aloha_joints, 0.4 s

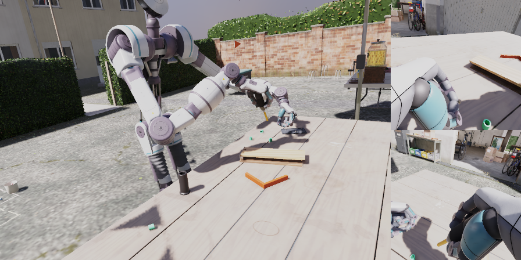R joints 41 13 -51 116 19 -82 59, 562 186 1027, -2 40 -92, 98 18 6, 26, tips 22 35 152, 33 81 154, 9 82 153. L joints 17 53 -20 81 106 -52 -23, 595 402 834, -14 -59 -79, -96 29 -4, 0, tips 24 -51 132, 28 -66 135, 9 -55 84. Torso joints 568. Base. Camera 1133 -1066 1352, -61 73 -31, 78 61 -11
[0.303, 0.932, -0.352, 1.416, 1.843, -0.904, -0.399, 0.00, 0.024, -0.051, 0.132, 0.028, -0.066, 0.135, 0.009, -0.055, 0.084, 0.707, 0.222, -0.883, 2.020, 0.328, -1.426, 1.029, 0.21, 0.022, 0.035, 0.152, 0.033, 0.081, 0.154, 0.009, 0.082, 0.153, 0.568, 0.000, 0.000, 0.000]

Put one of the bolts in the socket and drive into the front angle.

[0.179, 0.895, -0.301, 1.547, 1.933, -0.734, -0.197, 0.00, 0.024, -0.052, 0.131, 0.029, -0.064, 0.133, 0.009, -0.055, 0.083, 0.712, 0.221, -0.883, 2.025, 0.327, -1.433, 1.030, 0.09, 0.024, 0.063, 0.143, 0.032, 0.070, 0.150, 0.009, 0.070, 0.149, 0.567, 0.000, 0.000, 0.000]
